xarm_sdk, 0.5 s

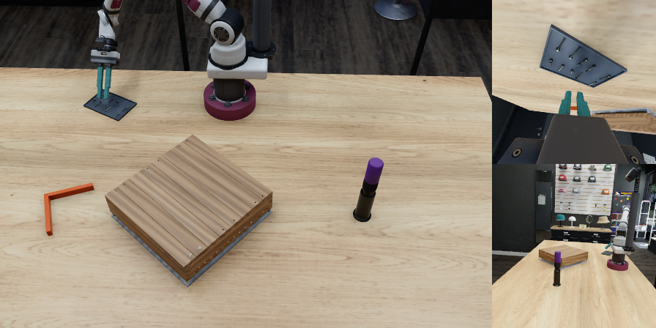R 43 -401 60, 70 -6 -71, 4 100 -4, 10. Camera 1241 123 1080, -67 -4 -74, -5 100 -1
arm.set_servo_cartesian([42.7, -401.1, 60.1, -176.4, 44.4, -179.8])
arm.set_gripper_position(108)

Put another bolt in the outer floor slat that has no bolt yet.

arm.set_servo_cartesian([27.9, -409.8, 38.3, -179.7, 44.6, -186.9])
